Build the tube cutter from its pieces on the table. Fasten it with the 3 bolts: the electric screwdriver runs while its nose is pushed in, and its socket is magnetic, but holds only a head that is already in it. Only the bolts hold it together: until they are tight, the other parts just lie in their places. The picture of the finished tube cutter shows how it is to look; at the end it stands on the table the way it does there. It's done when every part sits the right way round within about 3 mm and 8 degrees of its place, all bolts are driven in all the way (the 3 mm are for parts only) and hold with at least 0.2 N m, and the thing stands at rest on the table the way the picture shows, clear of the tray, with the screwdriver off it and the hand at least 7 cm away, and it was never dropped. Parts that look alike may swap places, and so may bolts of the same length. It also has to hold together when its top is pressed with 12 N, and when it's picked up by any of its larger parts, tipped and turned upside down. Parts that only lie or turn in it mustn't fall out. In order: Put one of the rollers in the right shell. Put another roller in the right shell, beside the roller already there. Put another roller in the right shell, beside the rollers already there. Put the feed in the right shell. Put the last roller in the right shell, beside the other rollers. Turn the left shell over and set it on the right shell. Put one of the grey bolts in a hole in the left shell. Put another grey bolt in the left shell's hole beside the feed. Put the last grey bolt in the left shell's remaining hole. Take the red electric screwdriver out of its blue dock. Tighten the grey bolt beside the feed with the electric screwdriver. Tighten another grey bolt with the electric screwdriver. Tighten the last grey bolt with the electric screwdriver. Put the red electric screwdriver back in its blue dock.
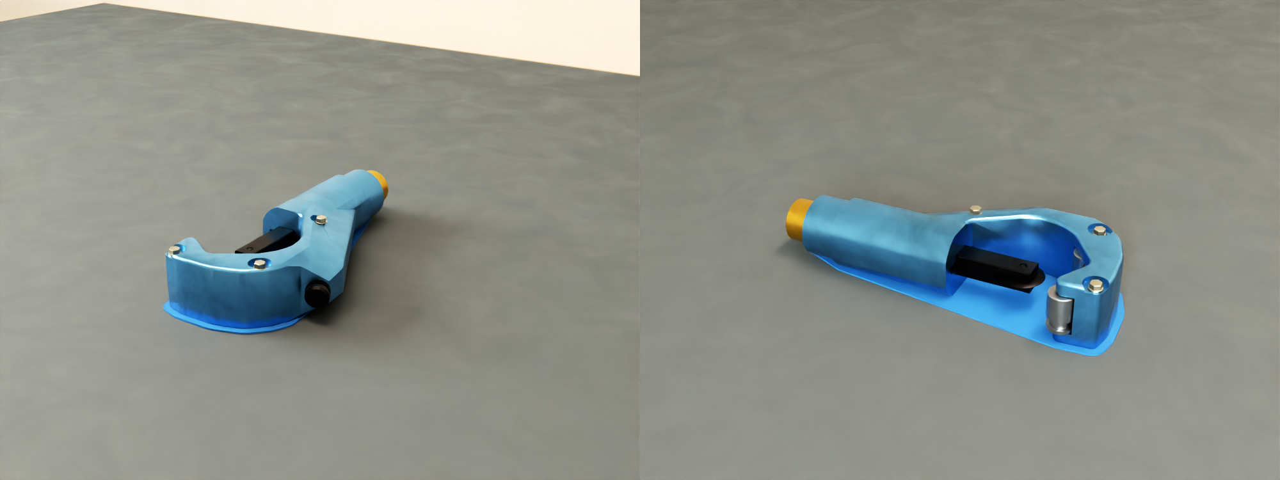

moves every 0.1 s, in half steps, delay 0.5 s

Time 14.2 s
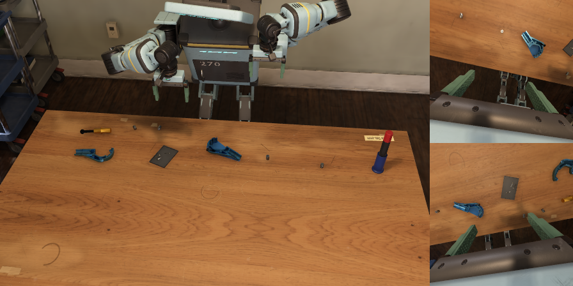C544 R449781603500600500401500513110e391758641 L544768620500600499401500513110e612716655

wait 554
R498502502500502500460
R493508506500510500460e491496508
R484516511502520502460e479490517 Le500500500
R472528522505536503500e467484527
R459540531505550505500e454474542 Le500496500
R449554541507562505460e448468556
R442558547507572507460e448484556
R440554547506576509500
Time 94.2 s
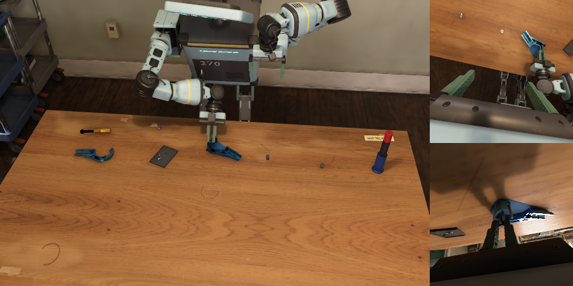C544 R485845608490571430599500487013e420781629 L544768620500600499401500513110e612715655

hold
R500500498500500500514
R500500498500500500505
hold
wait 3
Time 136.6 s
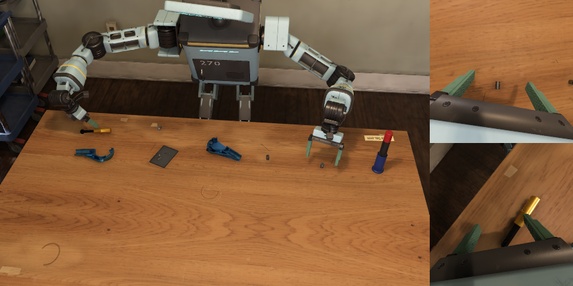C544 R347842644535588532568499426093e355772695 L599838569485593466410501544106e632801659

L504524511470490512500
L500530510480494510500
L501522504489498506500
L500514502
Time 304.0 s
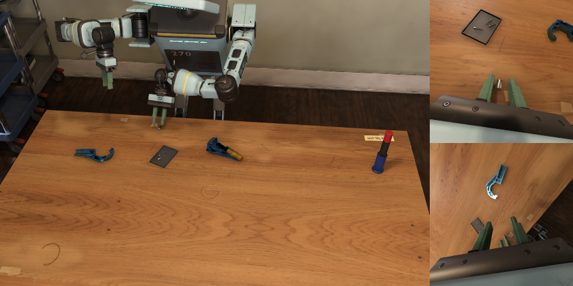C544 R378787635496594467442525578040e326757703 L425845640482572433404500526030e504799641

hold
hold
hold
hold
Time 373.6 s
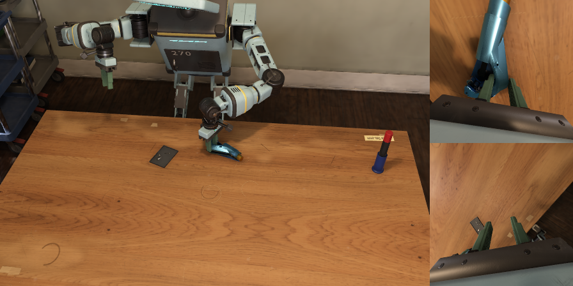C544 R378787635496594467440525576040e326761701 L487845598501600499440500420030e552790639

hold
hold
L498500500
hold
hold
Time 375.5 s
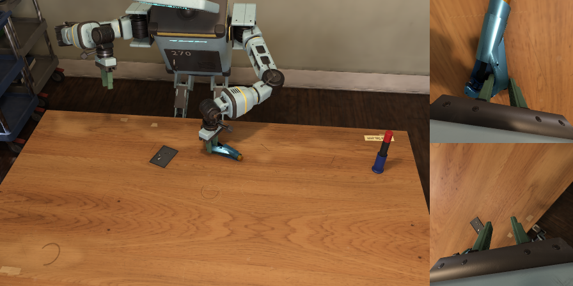C544 R378787635496594467440525576040e326761701 L487847598501600499440500420030e552791639

hold
hold
hold
hold
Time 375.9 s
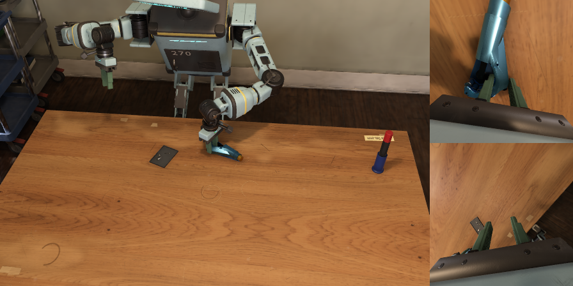C544 R378787635496594466440525576040e326761701 L487847598501600500440500420030e552791639

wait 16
L498502500498500500515
L498502500498500500510
L500502500
hold
hold
hold
hold
hold
hold
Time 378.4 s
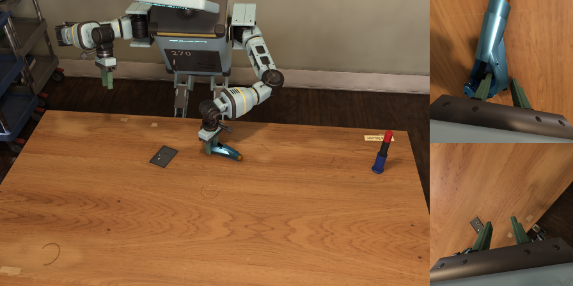C544 R378787635496594467440525576040e326761701 L487848598501600499440500420040e552791639

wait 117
L500492500
L500480502e503484495
L509462504498500500500
L522448508494500501500
L538434515492500502500
L549426521490500500500
L556420523486500501500
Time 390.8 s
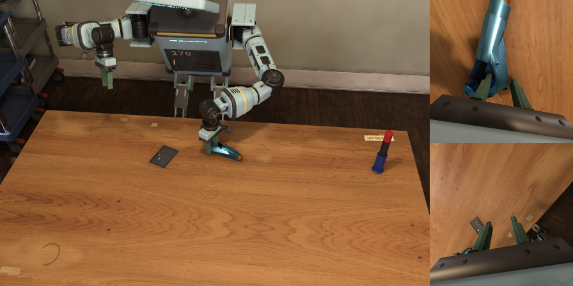C544 R378787635496594467440525576040e326761701 L487846598501600499440500420040e553790639

L558420525486500501500e567460529
L558420525486500503500
L556422525486500503500
L558420525484500501500
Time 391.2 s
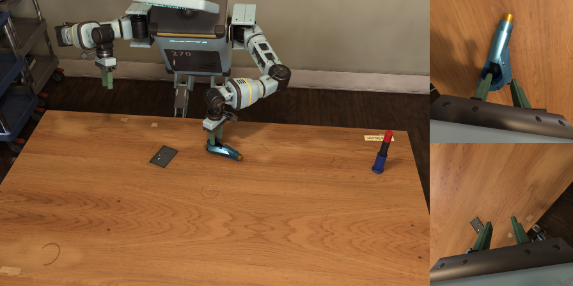C544 R378787635496594466440525576040e326761701 L494832601500600492440494420040e562784641

L559422527486500501500
L558422525486500501500
L556424523488500502500e548466545
Re500496500 L549434521490500502500
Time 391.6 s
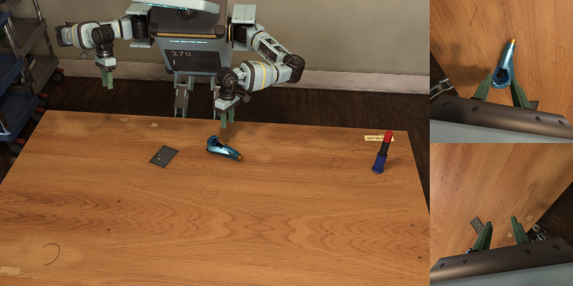C544 R378787635496594466440525576040e326761701 L506816606498598482440485422040e574778647

L542444518492500500500e530480535
Re500492502 L529460510494500499500
L518482509
L509488502
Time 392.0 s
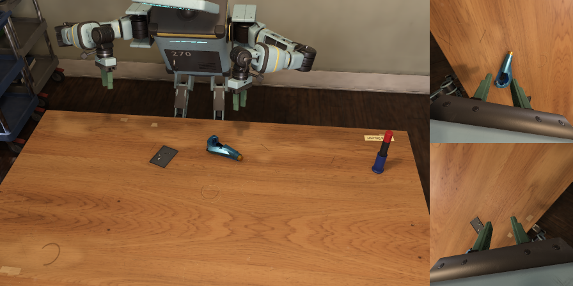C544 R378787635496594466440525576040e326762701 L520797612497595470440474424040e589769659

L502500502500500500500
hold
hold
hold
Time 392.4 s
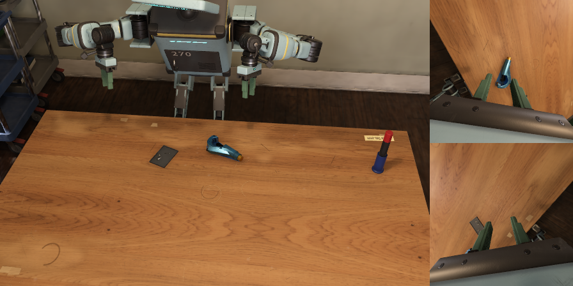C544 R378787635496594466440525576040e326761701 L527787615496594465440470426040e593765665

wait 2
B501502500
B502506500
B504511500
B506516500
B507521500
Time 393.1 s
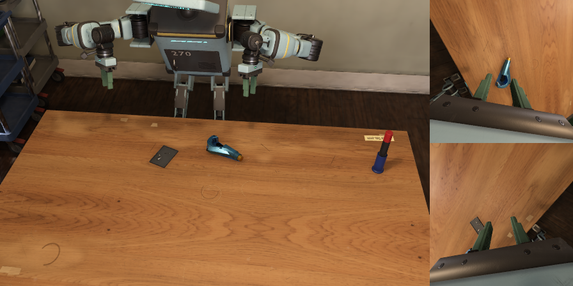C544 R378787635496594466440525576040e326761701 L527787616496594465440470426040e594765665

B509526500
B510530500
B511533500
B512534500
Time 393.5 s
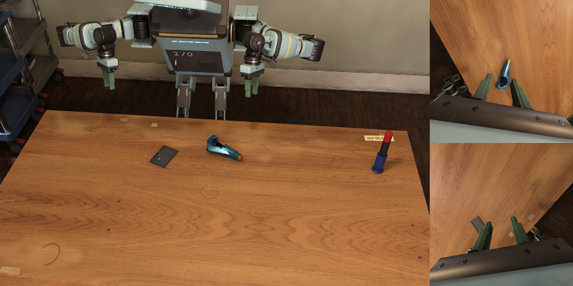C544 R382787633496594466440525576040e330761699 L531787614497594465440470426040e598765663

B513535500
B513536500
B512535500
L502500500 B511533500
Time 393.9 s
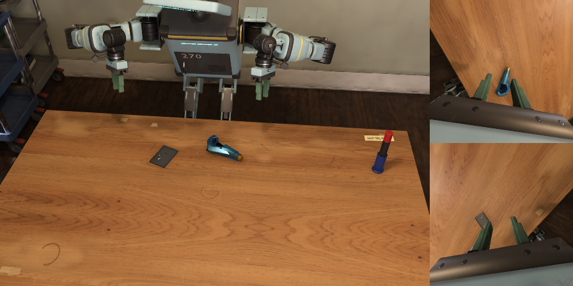C544 R393787628496594466440525576040e338761695 L541787608497594465440470426040e606765659

B510531500
B510528500
B509524500
B507519500
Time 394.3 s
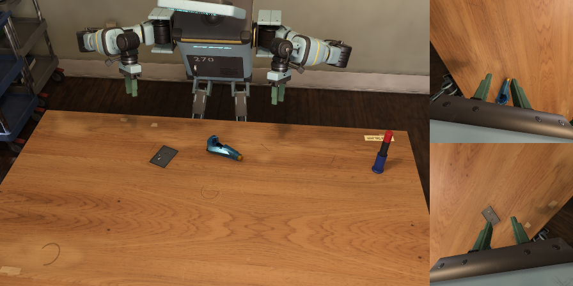C544 R409787619496594467440524576040e357761685 L558787600496594465440470426040e625765649

B505514500
B503508500
hold
hold
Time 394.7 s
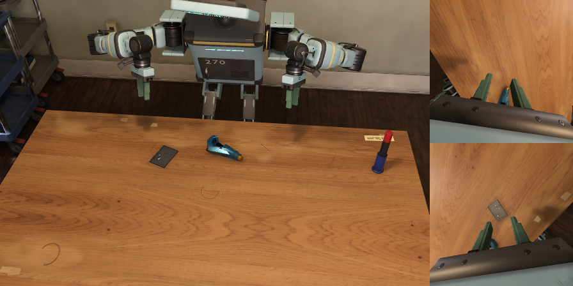C544 R421787613496594467440524576040e369761679 L570787594496594465440470426040e637765643

hold
hold
hold
hold
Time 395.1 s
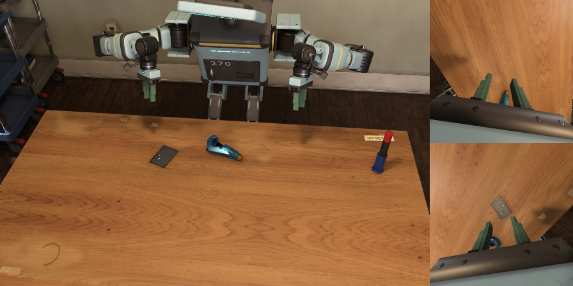C544 R425787611496594467440524576040e373761677 L574787592496594465440470426040e641765641

hold
hold
hold
hold
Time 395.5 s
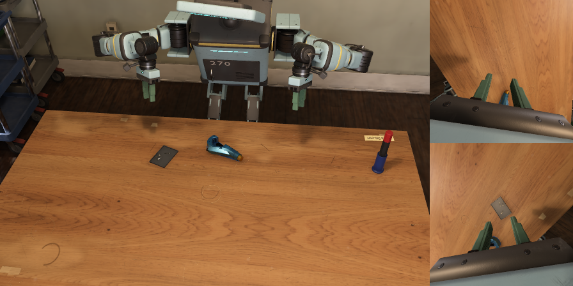C544 R425787611496594466440525576040e372761678 L574787592496594465440470426040e640765641

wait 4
R500500500500500500506
R500506498502502500500
R501514496504506497500
R500530492505512495500
R499544486507518493500
R498564480511524492500
R497578476512532489500
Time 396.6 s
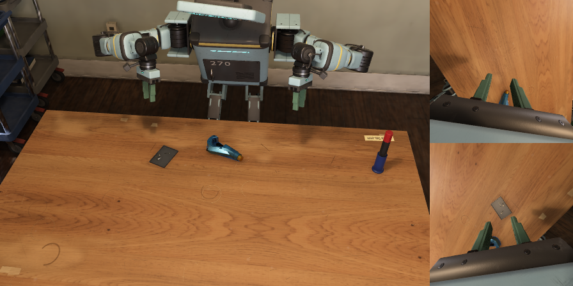C544 R425787611496594466440525576046e372761678 L574787592496594465440470426040e640765641

R497586476514536489500
R497590474514538489500
R495592475514538491500e511526475
R495592475515538493500 Le500500500
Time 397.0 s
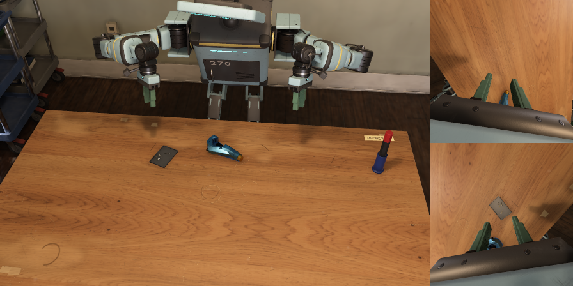C544 R425793610497596471447523582046e373763676 L574787592496594465440470426040e640765641

R497588474513538493500
R499584474513536495500
R498578480514532497500
R498562482510526498500
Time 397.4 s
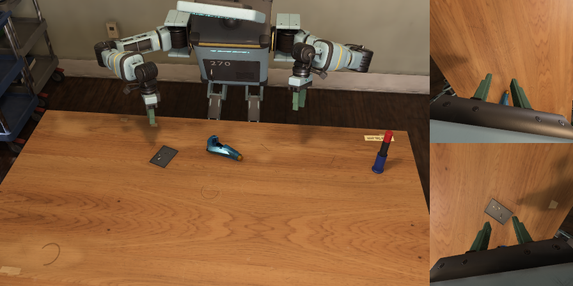C544 R424814603499599483476516596046e375771670 L574787592497594465440470426040e640766641

R498544488506520499500
R499528494504512499500
R499512496502506500500
hold
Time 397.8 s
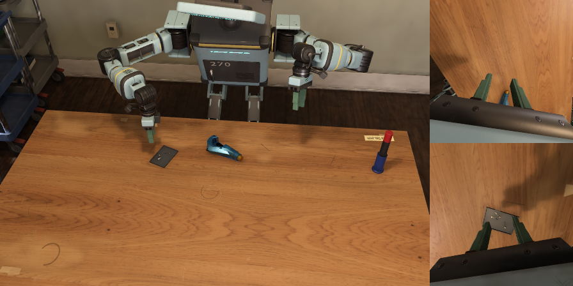C544 R423834598500600495505505600046e380778663 L574787592497594465440470426040e640765641

hold
hold
R500500500
hold
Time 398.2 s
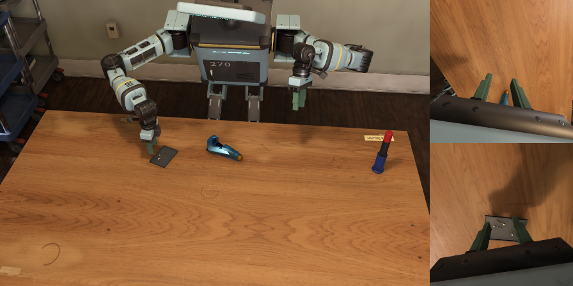C544 R423842595501600500518500598046e382781660 L574787592497594465440470426040e640765641

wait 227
R500500500500500500468
R502496502500500502500
R506490501502500508500
R515478503502498520500
R521466504502496532500
R534466505505494544500
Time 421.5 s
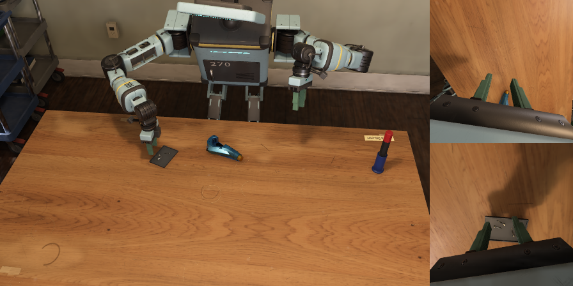C544 R423842595501600500518500598046e382781660 L574787592496594465440470426040e640765641

R548476506507494556500e578474421
R550502506510494561500e600468412
R544534505511494563500e617470413
R529550504509496553500e611486432
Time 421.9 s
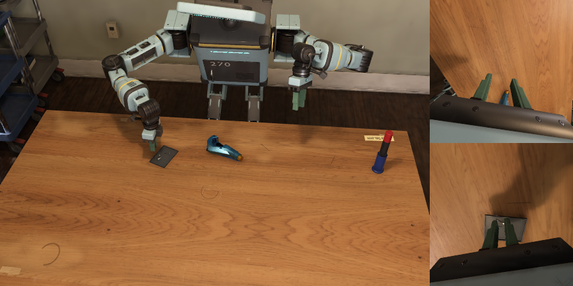C544 R425839596490600501517501598014e385778655 L574787592497594465440470426040e640765641

R519546502506496540500e589498455 Le500504498
R509534502502498522500e556500474
R503526504
R500510498e508498498
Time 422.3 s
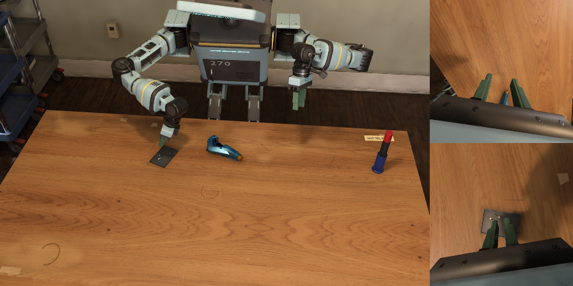C544 R435837597451587506512500599014e406772637 L574787592497594465440470426040e641765642

R500506500
R502504500
hold
hold
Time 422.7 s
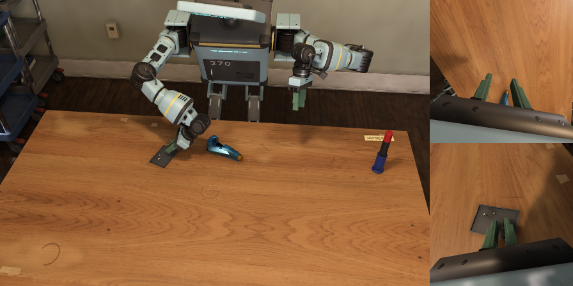C544 R438846598430571508510499599014e419773631 L574787592496594465440470426040e640765641

hold
hold
hold
hold
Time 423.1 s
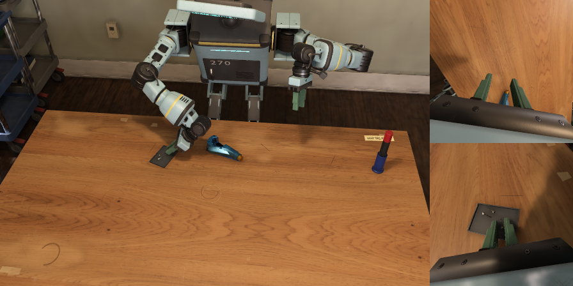C544 R439848598430571508510499599014e420772631 L574787592497594465440470426040e641765642

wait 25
R500502500
R500506500
R500506500
R500506498
R500506498
R500508500
R500508500
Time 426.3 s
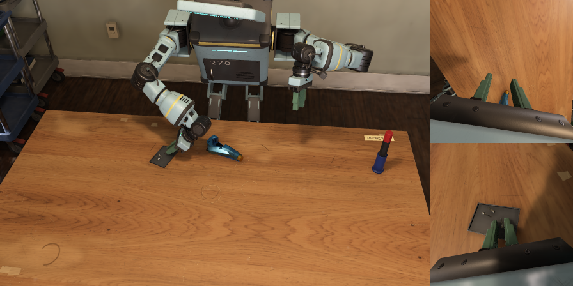C544 R439848598430571508510499599014e420772631 L574787592496594465440470426040e641765642

R500506500
R500500500
hold
hold
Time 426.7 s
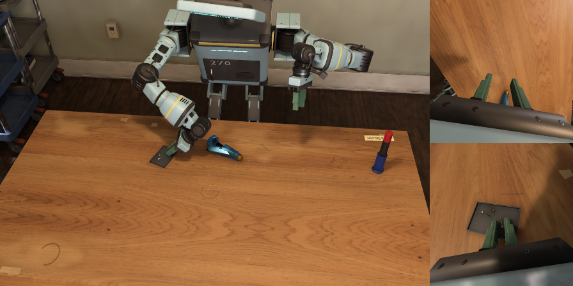C544 R438849597430571508510499599014e420774630 L574787592496594465440470426040e641765642

hold
hold
hold
R500500500500500500486
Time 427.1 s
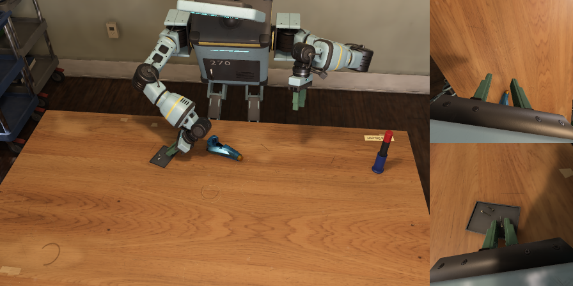C544 R439850598430571508510499599014e420774630 L574787592496594465440470426040e641765642

hold
hold
hold
hold
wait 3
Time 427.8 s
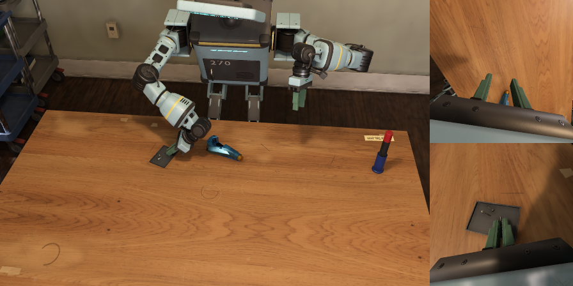C544 R439850597430571508510499599006e420774630 L574787592496594465440470426040e641765642

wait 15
R500498500
R500490500
R504480501499500496500
R524472505500500480500
R543470510500500459500
R558474513498498441500
R568478513498498431500
R572480514497498427500
R570484514497498425500
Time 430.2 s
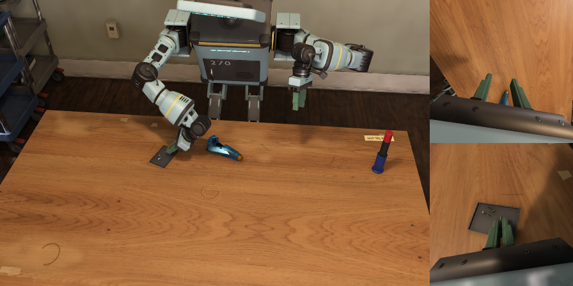C544 R441846598435576507510499599006e418771631 L574787592496594465440470426040e641765642

R570484514497498423500
R569484517495498424500e437534554
R571484516495498424500
R573486516493498428500
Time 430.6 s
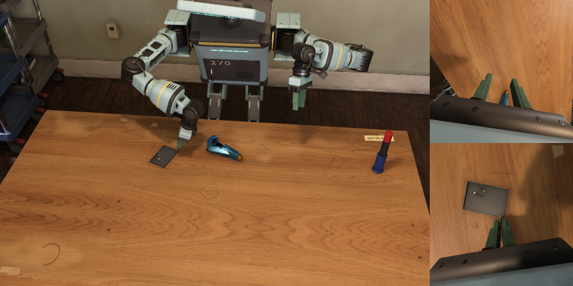C544 R455840601478597505507497600006e404770639 L574787592496594465440470426040e641765642

R568492513493500438500
R557502511496500452500
R532512508499500474500
R511516502
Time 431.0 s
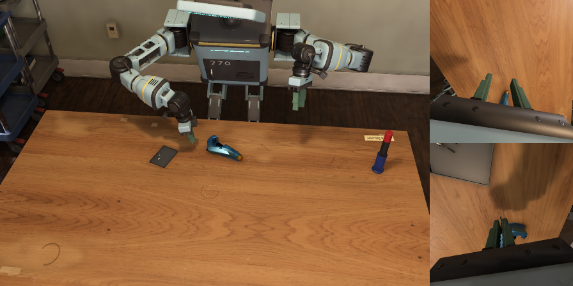C544 R468837604527596501504497600006e393775647 L574787592496594465440470426040e641765642

R502512502
hold
hold
R500502500
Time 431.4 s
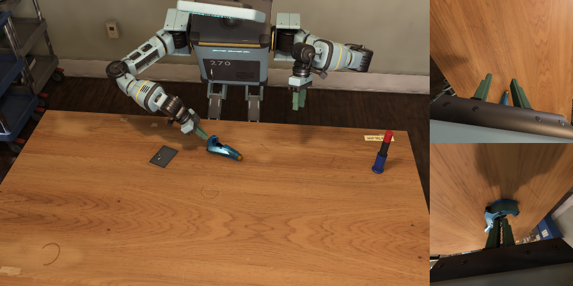C544 R482836606564577498503500600006e387787656 L574787592496594465440470426040e641765642

hold
hold
hold
hold
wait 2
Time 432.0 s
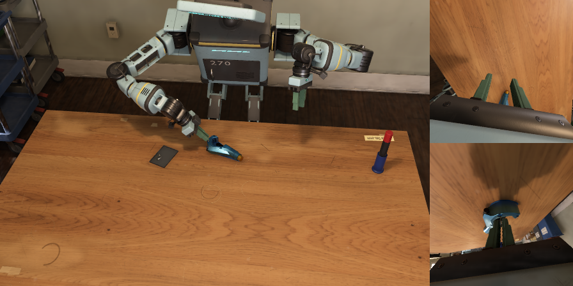C544 R482838606564577498503500600006e388788656 L574787592496594465440470426040e641765642

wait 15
R500502500
R500506498
R500508498
R500506500
R500504500
R500504500
hold
hold
hold
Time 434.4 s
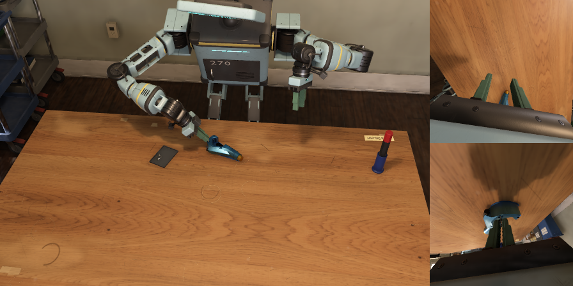C544 R482839606564577498503500600006e388788656 L574787592496594465440470426040e641765642

R500500502
hold
R500502500
hold
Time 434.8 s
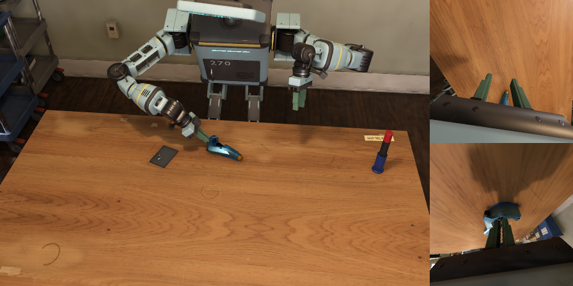C544 R482840606564577498503500600006e388789656 L574787592496594465440470426040e641765642

hold
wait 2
R500502502
R498502502
hold
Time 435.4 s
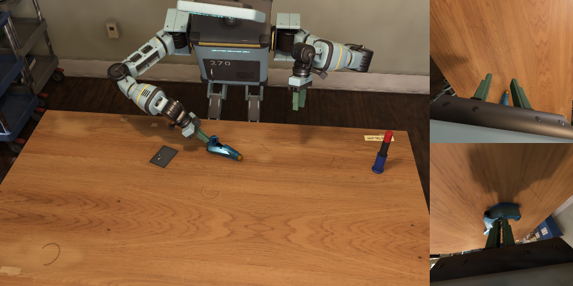C544 R482840606564577498503500600006e388789656 L574787592496594465440470426040e641765642

R500502500500498500500
hold
R500504500
R500504500
R500504500
R500504500
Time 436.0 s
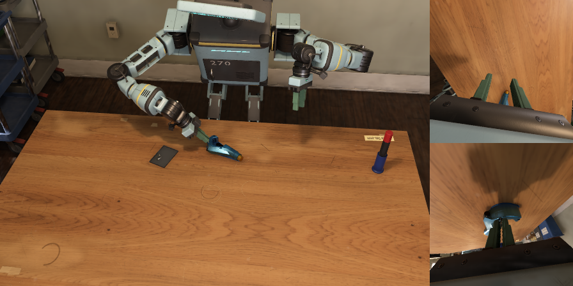C544 R482841606564577498503500600006e388789656 L574787592496594465440470426040e641765642

R500504500
R500504500
hold
hold
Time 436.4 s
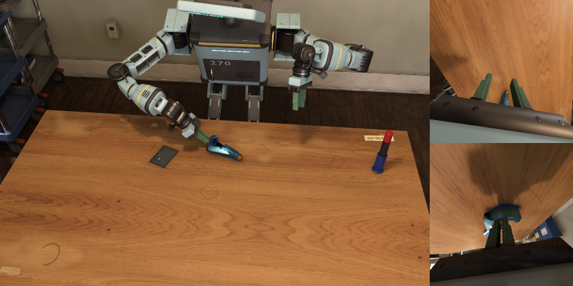C544 R482841606564577498503500600006e388789656 L574787592496594465440470426040e641765642

hold
hold
hold
hold
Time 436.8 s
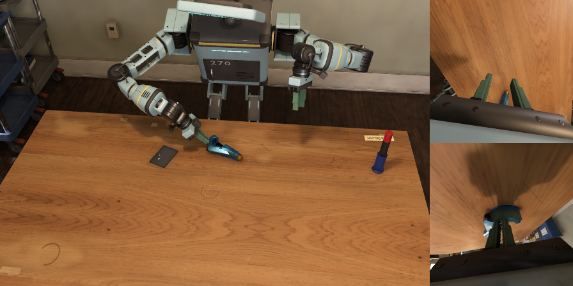C544 R482842606564577498503500600006e388790656 L574787592496594465440470426040e641765642

R500500500500500500514
R500500500500500500504
hold
hold
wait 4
